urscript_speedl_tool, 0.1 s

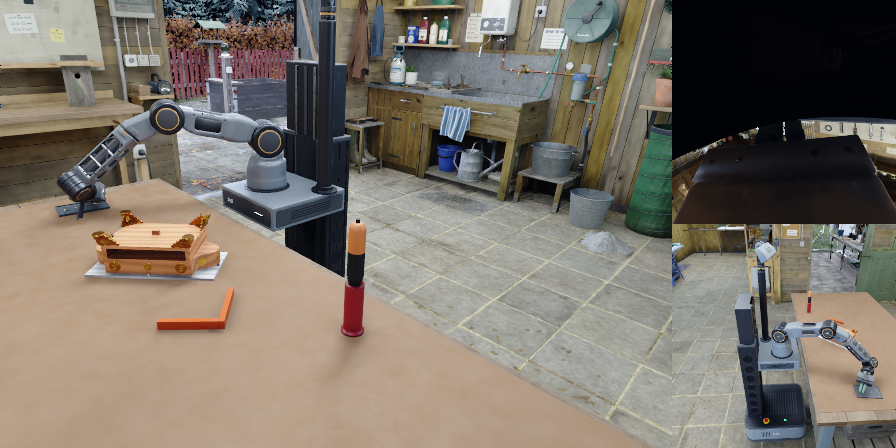R -801 523 1434, -18 49 85, -98 0 -21, 6. Base. Camera 549, 1 39 92, 100 -3 0

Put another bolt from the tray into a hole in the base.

speedl(in_tool([-0.037, -0.018, -0.050, 0.11, 0.00, 0.17]), a=5)
rq_move(254)
set_base([0.000, 0.000, 0.00])
